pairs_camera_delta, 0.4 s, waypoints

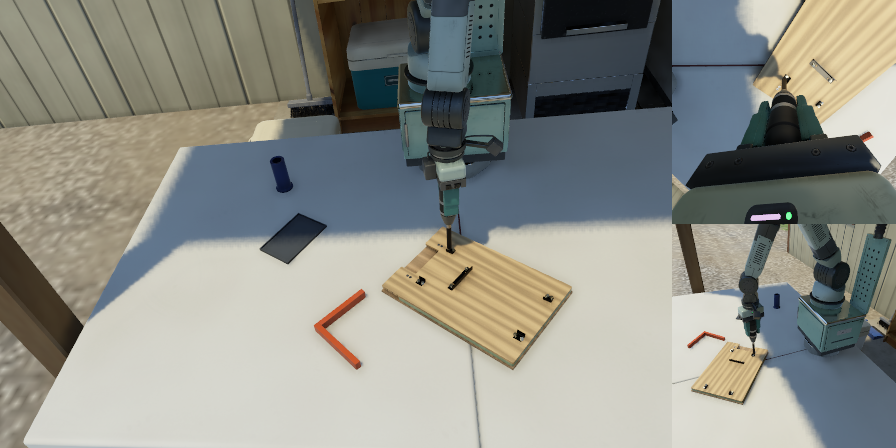R 229 -44 1092, 16 72 67, 7 67 -74, 36. Camera 1654, -16 -73 -67

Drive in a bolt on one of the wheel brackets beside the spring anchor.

position x=+0 y=-1 z=-1 rotation rx=-0.2 ry=+0.1 rz=-0.1 grip=-36
